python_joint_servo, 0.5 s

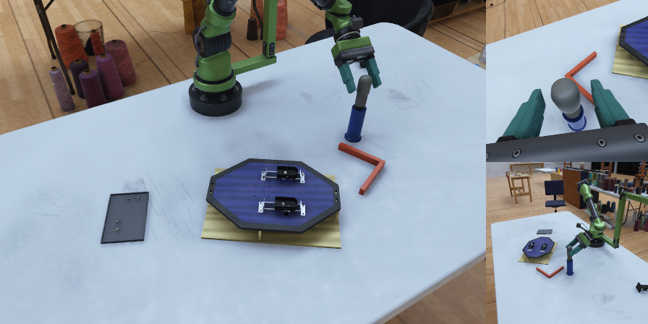R joints -6 28 61 120 -115 85 -78, 360 259 176, 80 -15 -59, -19 -98 0, 64. Camera 1015 -469 768, -64 36 -68, 49 87 -1
arm.servo_j([-0.106, 0.481, 1.063, 2.099, -1.998, 1.483, -1.367])
arm.gripper.move(0.064)

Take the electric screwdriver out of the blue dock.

arm.servo_j([-0.106, 0.482, 1.061, 2.099, -2.001, 1.481, -1.366])
arm.gripper.move(0.020)
